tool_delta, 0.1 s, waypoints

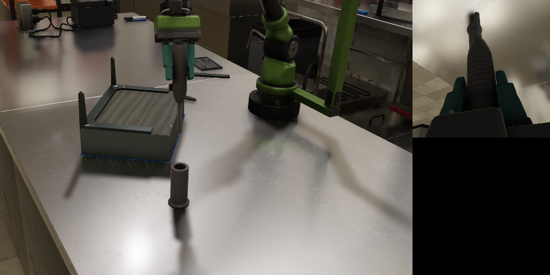R -40 338 984, 11 90 -43, 97 0 23, 37. Camera 604, 2 44 90, 100 -5 0

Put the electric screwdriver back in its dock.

R439484530503499504490
